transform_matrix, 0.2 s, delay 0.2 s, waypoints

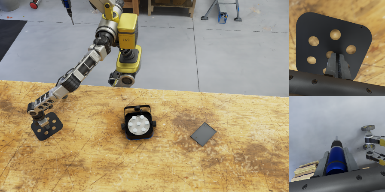R 480 -339 289, 0 0 -100, -100 0 0, 34. L 387 593 18, 0 0 -100, -74 68 0, 7. Base. Camera -311 1175 1245, 7 -59 -81, -99 -11 0
right matrix: -0.004 -1.000 -0.001 0.480 -1.000 0.004 -0.001 -0.339 0.001 0.001 -1.000 0.289; gripper: 0.034
left matrix: -0.676 -0.737 -0.003 0.387 -0.737 0.676 -0.003 0.593 0.004 0.000 -1.000 0.018; gripper: 0.007
base: 0.000 0.000 0.000

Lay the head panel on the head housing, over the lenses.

right matrix: -0.004 -1.000 0.000 0.479 -1.000 0.004 0.000 -0.339 0.000 0.000 -1.000 0.291; gripper: 0.024
left matrix: -0.679 -0.734 0.002 0.387 -0.734 0.679 -0.003 0.588 0.000 -0.004 -1.000 0.070; gripper: 0.000
